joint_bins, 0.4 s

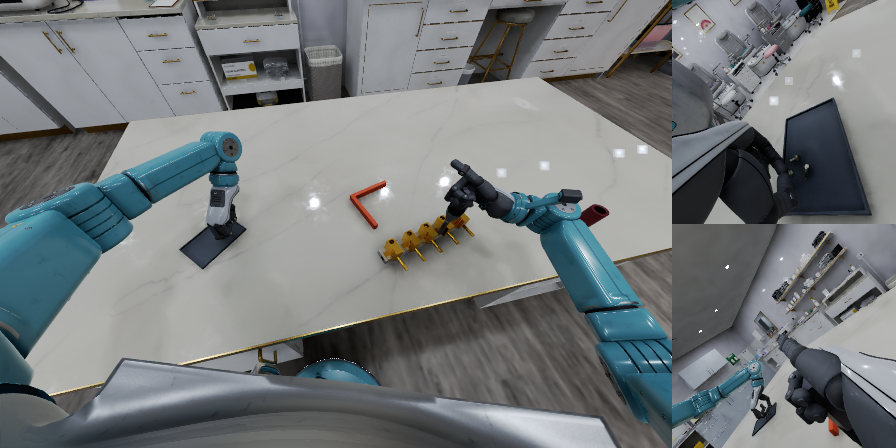R joints 33 37 -18 79 131 -76 1, 475 -181 185, -50 87 0, 86 50 4, 0, tips 64 96 79, 22 32 65, 5 29 63. L joints 70 36 -70 63 84 -114 -153, 468 327 16, 1 0 -100, 100 1 1, 0, tips 17 -41 105, 19 -55 107, 7 -45 64. Torso joints 250. Base. Camera 162 7 533, 57 6 -82, 10 -100 0

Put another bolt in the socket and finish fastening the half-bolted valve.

128 128 128 128 128 128 128 0 128 128 128 128 128 128 128 128 128 133 130 121 131 135 130 131 0 128 128 128 128 128 128 128 129 129 128 128 128 128
